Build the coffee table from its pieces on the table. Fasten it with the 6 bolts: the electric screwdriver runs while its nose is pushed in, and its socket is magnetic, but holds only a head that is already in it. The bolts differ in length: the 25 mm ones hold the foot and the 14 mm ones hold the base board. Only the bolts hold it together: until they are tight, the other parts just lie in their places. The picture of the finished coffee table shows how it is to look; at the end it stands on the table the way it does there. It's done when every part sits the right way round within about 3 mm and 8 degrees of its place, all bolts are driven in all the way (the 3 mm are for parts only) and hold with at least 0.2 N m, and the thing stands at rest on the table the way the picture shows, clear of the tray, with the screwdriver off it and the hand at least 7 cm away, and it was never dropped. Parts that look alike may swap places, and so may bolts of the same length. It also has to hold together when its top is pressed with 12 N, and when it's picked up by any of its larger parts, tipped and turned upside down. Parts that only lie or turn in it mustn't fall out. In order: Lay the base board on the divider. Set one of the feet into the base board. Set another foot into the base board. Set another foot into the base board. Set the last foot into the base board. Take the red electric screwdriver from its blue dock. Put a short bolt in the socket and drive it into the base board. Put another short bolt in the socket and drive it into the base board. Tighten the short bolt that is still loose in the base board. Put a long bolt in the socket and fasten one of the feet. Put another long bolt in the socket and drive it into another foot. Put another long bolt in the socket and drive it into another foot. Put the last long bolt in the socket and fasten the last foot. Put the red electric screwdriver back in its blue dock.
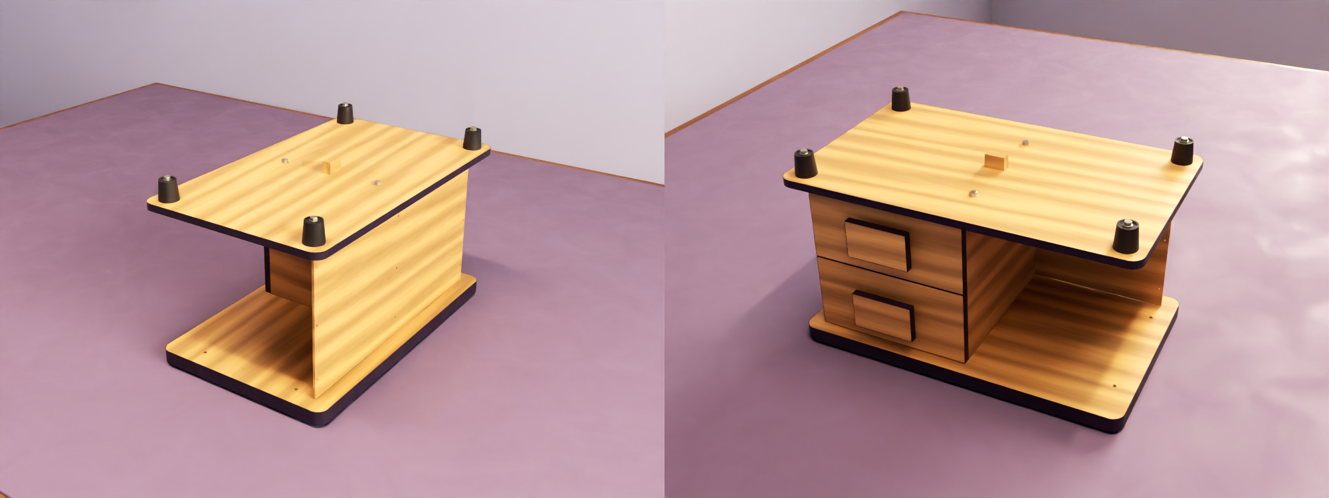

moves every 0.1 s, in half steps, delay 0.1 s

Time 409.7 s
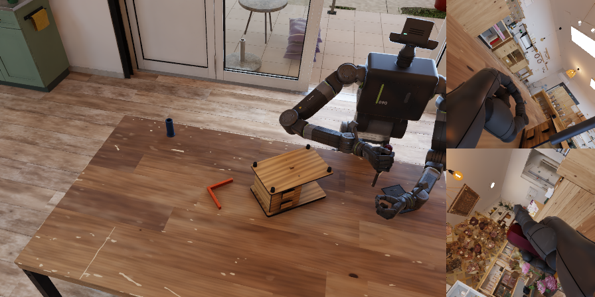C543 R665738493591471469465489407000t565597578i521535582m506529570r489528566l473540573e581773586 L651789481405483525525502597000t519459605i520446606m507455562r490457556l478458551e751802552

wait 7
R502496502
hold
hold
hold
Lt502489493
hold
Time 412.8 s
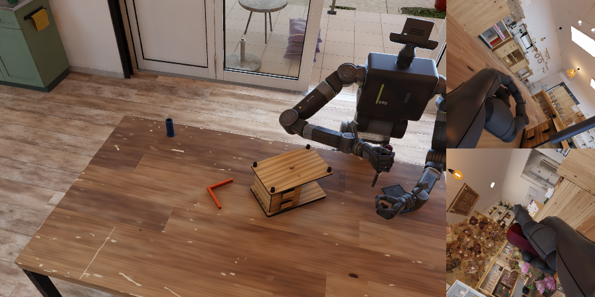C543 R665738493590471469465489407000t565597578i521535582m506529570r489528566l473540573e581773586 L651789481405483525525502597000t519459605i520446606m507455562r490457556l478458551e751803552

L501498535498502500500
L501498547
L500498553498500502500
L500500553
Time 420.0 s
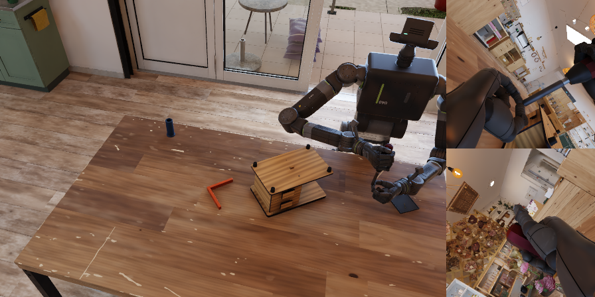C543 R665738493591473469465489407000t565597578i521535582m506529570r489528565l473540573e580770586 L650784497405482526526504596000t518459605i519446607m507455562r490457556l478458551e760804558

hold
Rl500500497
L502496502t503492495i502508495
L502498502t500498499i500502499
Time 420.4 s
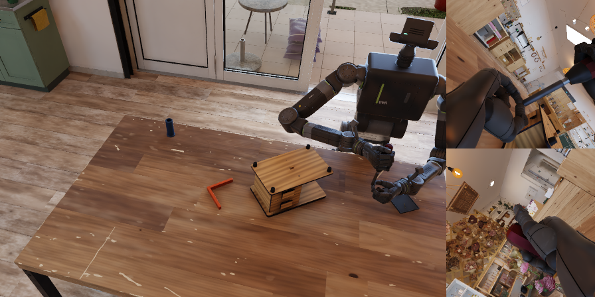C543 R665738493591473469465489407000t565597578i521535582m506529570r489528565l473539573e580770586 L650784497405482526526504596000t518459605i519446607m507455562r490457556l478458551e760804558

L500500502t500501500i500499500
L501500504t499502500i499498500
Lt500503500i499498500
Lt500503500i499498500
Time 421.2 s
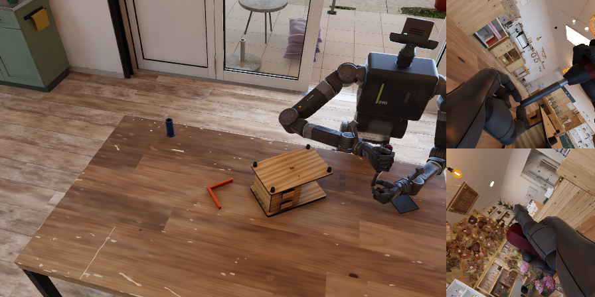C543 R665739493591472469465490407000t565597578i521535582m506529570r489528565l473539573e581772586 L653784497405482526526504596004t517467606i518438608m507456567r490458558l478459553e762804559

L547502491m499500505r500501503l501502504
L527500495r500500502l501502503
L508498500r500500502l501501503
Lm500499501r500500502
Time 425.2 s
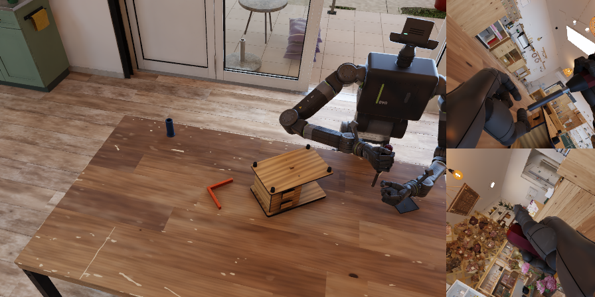C543 R665738493590471469465489407000t565597578i521535582m506529570r489528565l473539573e581773586 L660785495405482526526504597006t517468606i518438608m506456574r490459565l479461559e765804560

R489488504 L488496492499502496500
R473478509 L470492482498506490500e503478442
R454468515 L451490467495510483500
R433458523500502502500 L433488458493512477500
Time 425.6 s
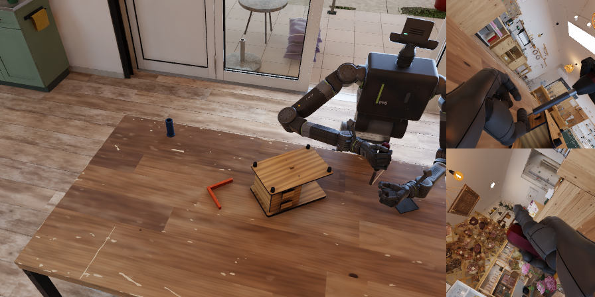C543 R658734495590471469464490407000t565597578i521535582m506529570r489528565l473539573e577769590 L652784490406491532531504595006t517468606i518438608m506456574r490459565l479461559e764800550

R420450528 L422484458493514473500
R414452531498502500500 L418484467490516469500
R415456533498502500500 L418484478487518468500
R415462533500504502500 L418484490486518468500
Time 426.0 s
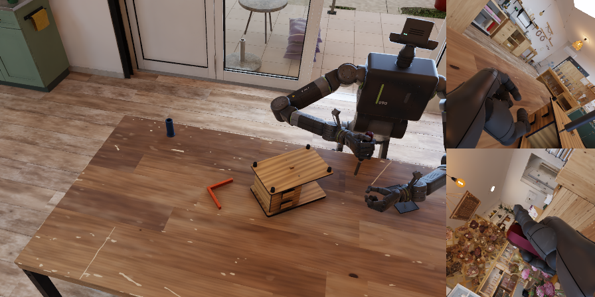C543 R640725501590471467462489408000t565597578i521535582m506529569r489528565l473539573e570762602 L634782484411513543543503590006t517468606i518438608m506456574r490459565l479461559e755786529

R415464533500506502500 L420482500486518468500e440420432
R415472533500506500500 L423480513486516470500
R413478532500506500500e506520560 L427478525484516471500
R410484530500506500500e513528555 L431482542482518473500
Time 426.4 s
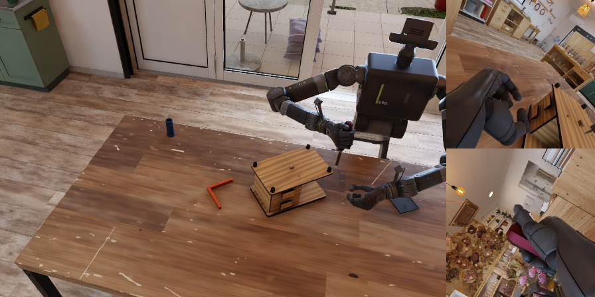C543 R621720508588471463458490410000t565597578i521535582m506529569r489528565l473539573e568761616 L618779488422536551555502584006t517468606i518438608m506456574r490459565l479461559e742771518

R406488531500510500500 L434484556482518473500
R407494535498512500500 L436486570482518473500
R407504537498514500500 L441482581480516473500
R407512537500516500500 L447482584481516477500
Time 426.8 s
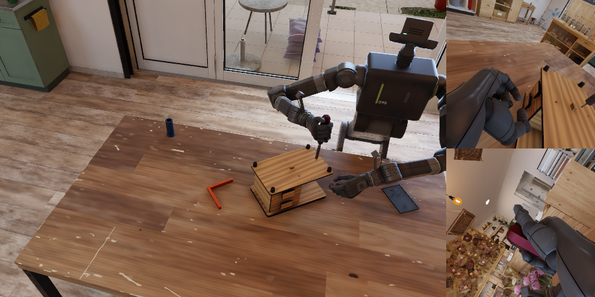C543 R603720514585471456452489413000t565597578i521535582m506529569r489528565l473539573e571766628 L607778501435554553564501577006t517468606i518438608m506456574r490459565l479461559e729759514

R410518538500520500500m500501493 L459484580484514481500e452452495
R418526539500526500500 L471488567487510486500e462450495
R428534539500530500500 L483490546492506491500
R445532533500534500500 L493492526495504495500e484476499
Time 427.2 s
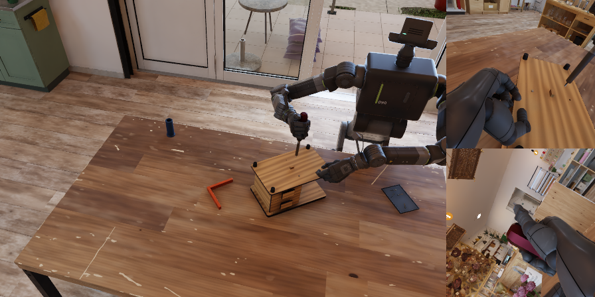C543 R585725521576471442437490423000t565597578i521535582m506529569r489528565l473539573e577771639 L600776514446566552570501571006t517468606i518438608m506456574r490459565l479461559e722750514

R463526528502536498500 L500498510
R480522520500534498500
R493522516500530500500
R500524510500522500500
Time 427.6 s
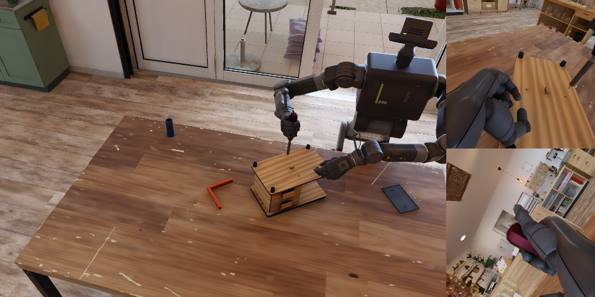C543 R579731525560470425420491440000t565597578i521535582m506529569r489528565l473539573e580770649 L600776515447567552571501571006t517468606i518438608m506456574r490459565l479461559e721749513

R503522504
R502518500
hold
hold
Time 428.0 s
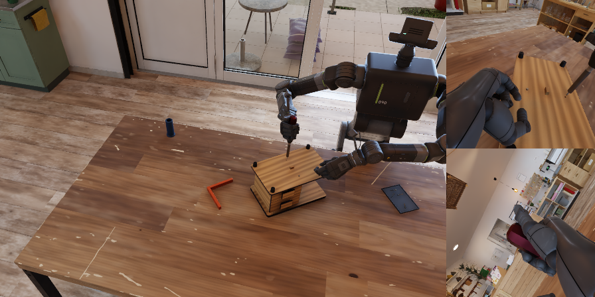C543 R578735526556470423418491444000t565597578i521535582m506529569r489528565l473539573e583773650 L600776515447567552571501571006t517468606i518438608m506456574r490459565l479461559e721749513

hold
L502496502
hold
R502498500502502500500
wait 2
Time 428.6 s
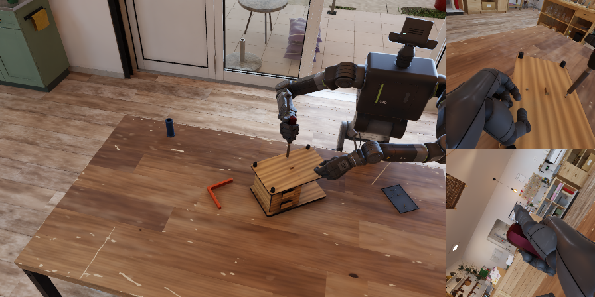C543 R578735526555470422417492444000t565597578i521535582m506529569r489528565l473539573e582772650 L600776515447567552571501571006t517468606i518438608m506456574r490459565l479461559e721749513

hold
hold
hold
hold
hold
hold
Rl500500497
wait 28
R502496502
R498500502
R498502500
R500504500
R502504502
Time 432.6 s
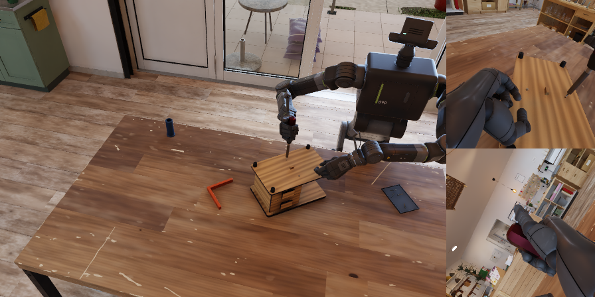C543 R578736526555470422417492444000t565597578i521535582m506528569r489528565l473539573e583774650 L600776515447567552571501571006t517468606i518438608m506456574r490459565l479461559e721749513

R502504502
R502502502
R502502502
R504502501
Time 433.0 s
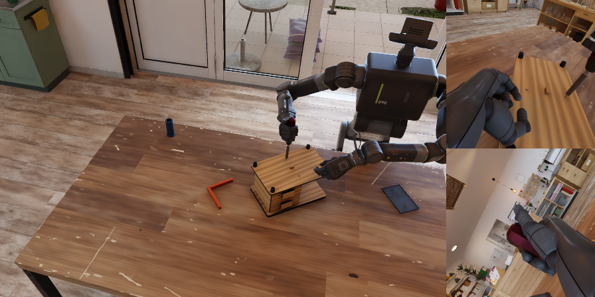C543 R577738526555470422417492444000t565597578i521535582m506528569r489528565l473539573e585776650 L600776515447567552571501571006t517468606i518438608m506456574r490459565l479461559e721749513

R505504503
R507504505
R505502503
R504502501
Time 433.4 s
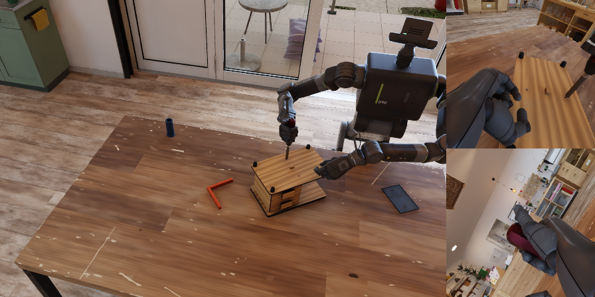C543 R578739526555470422417492444000t565597578i521535582m506528569r489528565l473539573e586777650 L600776515447567552571501571006t517468606i518438608m506456574r490459565l479461559e721749513

R502502500
R502496500
hold
R502496502
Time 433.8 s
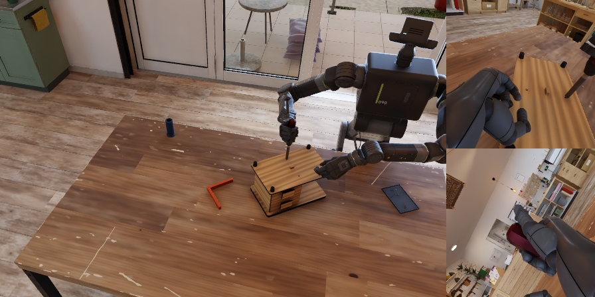C543 R578739526556470422417492444000t565597578i521535582m506528569r489527565l473539573e586777650 L600776515447567552571501571006t517468606i518438608m506456574r490459565l479461559e721749513

hold
hold
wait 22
R502494502
R504494501
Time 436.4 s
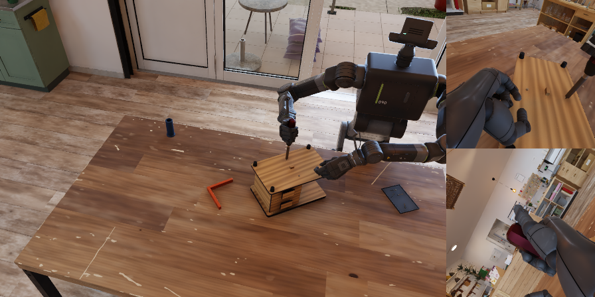C543 R578739526555470422417492444000t565597578i521535582m506528569r489527565l473539573e586777650 L600776515447567552571501571006t517468606i518438608m506456574r490459565l479461559e721749513

hold
R505496503
R505498503
R505500503
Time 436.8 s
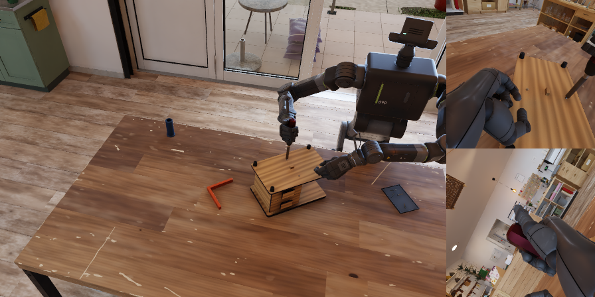C543 R578739527555470423417492444000t565597578i521535582m506528569r489527565l473539573e587777650 L600776515447567552571501571006t517468606i518438608m506456574r490459565l479461559e721749513

R504502501
R502504502
R502496502
hold
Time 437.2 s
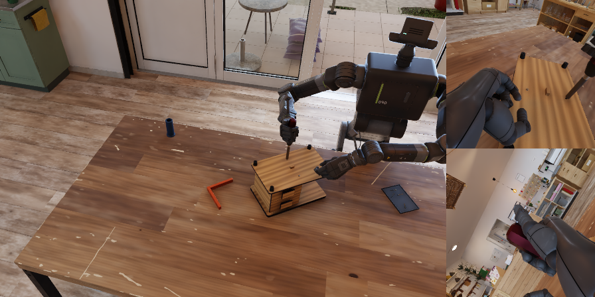C543 R579739527556470423417491444000t565597578i521535582m506528569r489528565l473539573e587778650 L600776515447567552571501571006t517468606i518438608m506456574r490459565l479461559e721749513

Ri501499494
hold
hold
hold
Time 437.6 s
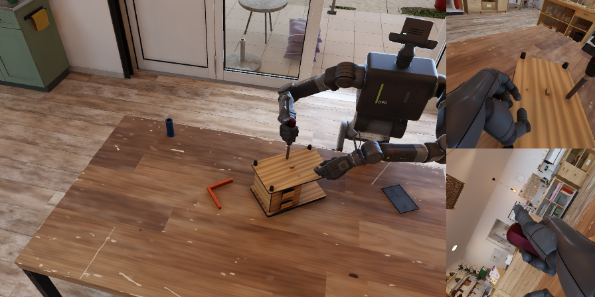C543 R578739527555470423417492444000t565597578i521534582m506528569r489527565l473539573e587778650 L600776515447567552571501571006t517468606i518438608m506456574r490459565l479461559e721749513

hold
Ri500499494
R502498500
hold
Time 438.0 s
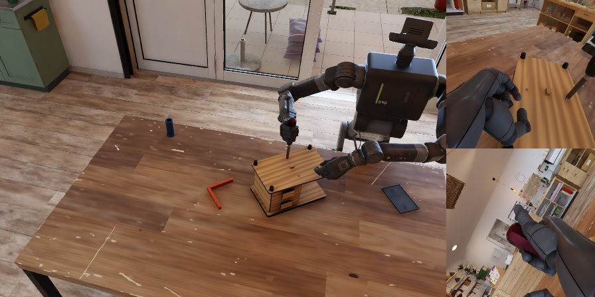C543 R579739527556470423418492444000t565597578i521534581m506528569r489527565l473539573e587777650 L600776515447567552571501571006t517468606i518438608m506456574r490459565l479461559e721749513

hold
hold
hold
hold
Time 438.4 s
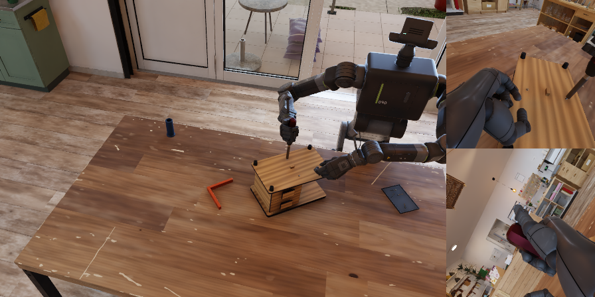C543 R579739527556470422417492444000t565597578i521534581m506528569r489527565l473539573e586777650 L600776515447567552571501571006t517468606i518438608m506456574r490459565l479461559e721749513

hold
hold
hold
hold
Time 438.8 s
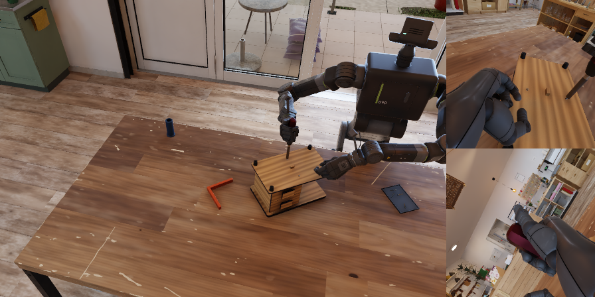C543 R579739527556470422417492444000t565597578i521534581m506528569r489527565l473539573e586777650 L600776515447567552571501571006t517468606i518438608m506456574r490459565l479461559e721749513

hold
hold
hold
hold
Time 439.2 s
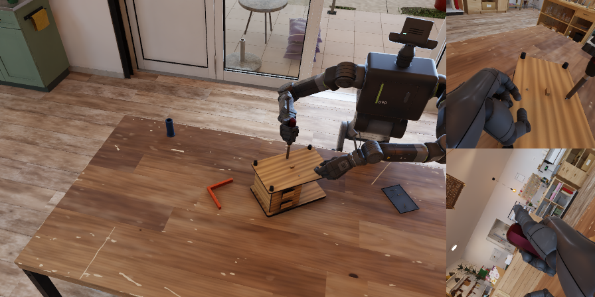C543 R579739527556470422417492444000t565597578i521534581m506528569r489527565l473539573e586777650 L600776515447567552571501571006t517468606i518438608m506456574r490459565l479461559e721749513

hold
hold
hold
hold
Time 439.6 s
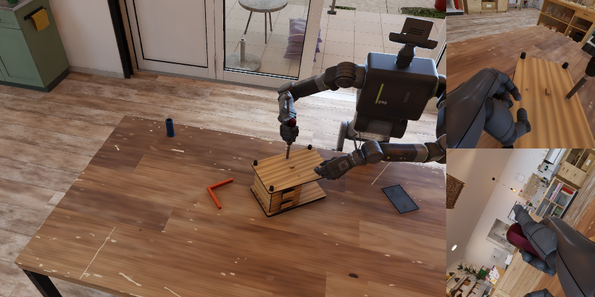C543 R579739527556470422417492444000t565597578i521534581m506528569r489527565l473539573e586777650 L600776515447567552571501571006t517468606i518438608m506456574r490459565l479461559e721749513

hold
hold
hold
hold
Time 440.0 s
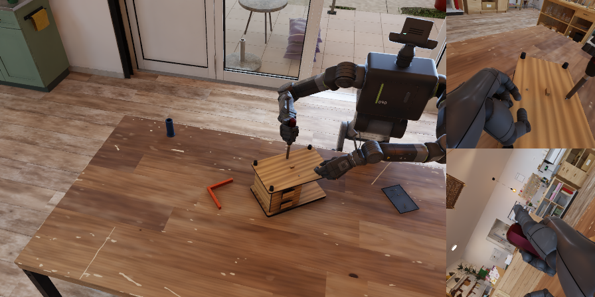C543 R579739527556470422417492444000t565597578i521534581m506528569r489527565l473539573e586777650 L600776515447567552571501571006t517468606i518438608m506456574r490459565l479461559e721749513

hold
hold
hold
R504500501
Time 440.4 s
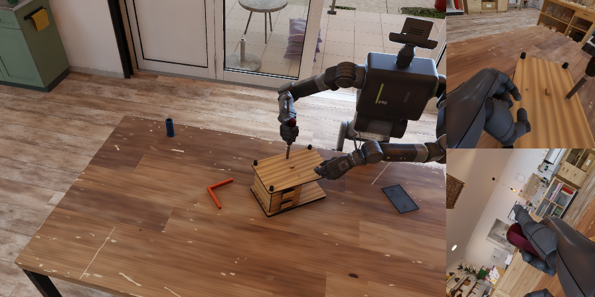C543 R579739527556470422417492444000t565597578i521534581m506528569r489527565l473539573e586777650 L600776515447567552571501571006t517468606i518438608m506456574r490459565l479461559e721749513

R507502503
R509504502
R507506503
hold
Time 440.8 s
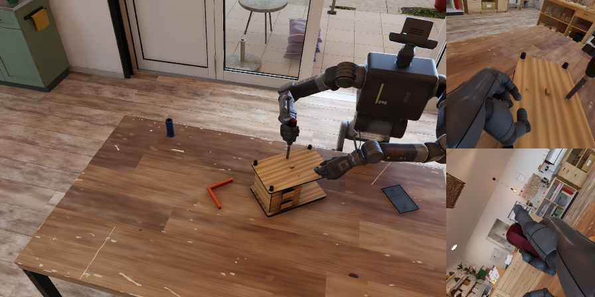C543 R579739527556470422418491444000t565597578i521534581m506528569r489527565l473539573e587778651 L600776515447567552571501571006t517468606i518438608m506456574r490459565l479461559e721749513

hold
R502504500
hold
hold
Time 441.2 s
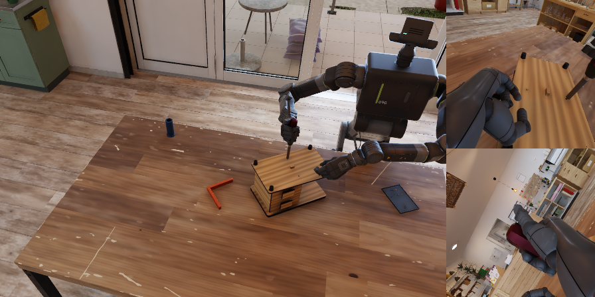C543 R580740527556470423418490444000t565597578i521534581m506528569r489527565l473539573e588778650 L600776515447567552571501571006t517468606i518438608m506456574r490459565l479461559e721749513

hold
R502504502
hold
hold
